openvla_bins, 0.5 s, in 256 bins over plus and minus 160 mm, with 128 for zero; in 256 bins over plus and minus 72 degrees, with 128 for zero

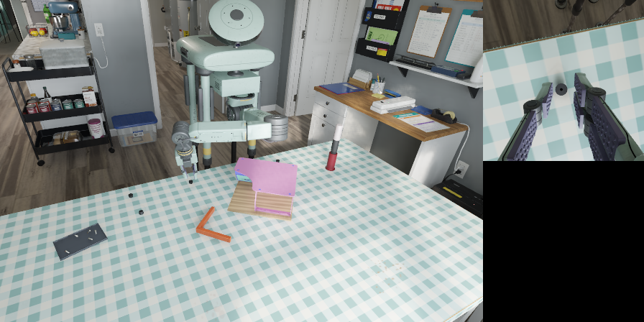R -224 57 1292, 0 66 75, 97 -17 15, 28. Base. Camera 777, 3 -85 -52

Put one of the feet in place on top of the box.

125 130 128 171 128 119 59 128 128 128
